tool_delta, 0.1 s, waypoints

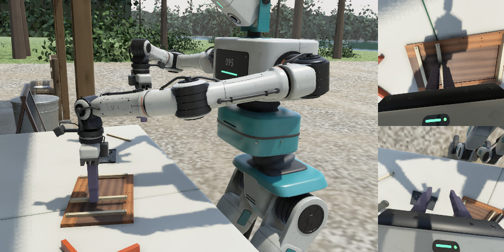R -174 319 1304, 0 100 0, 37 0 -93, 56. L -262 461 917, 0 100 0, -16 0 99, 10. Base. Camera 1257, 1 26 97, 100 -2 0

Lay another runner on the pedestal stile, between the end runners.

R500500500 L501500510499500500490 B500500500
